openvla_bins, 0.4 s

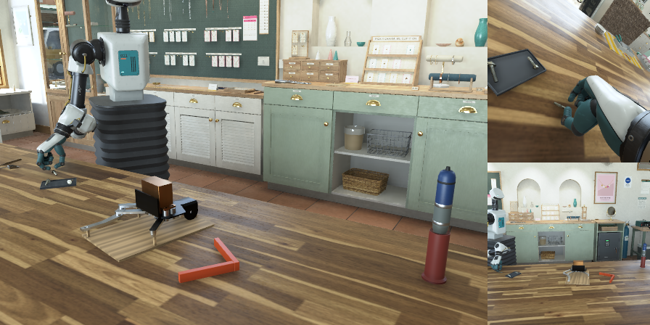R -716 29 1611, 7 98 19, -76 18 -62, 4, tips 18 33 106, 18 61 108, 7 43 74, -10 40 66, -21 39 59. Base. Camera 474, 0 -96 -27

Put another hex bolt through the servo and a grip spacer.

130 137 132 128 126 127 10 128 128 128 128 128 128 128 128 128 128 128 128 128 128 128 128 128 128
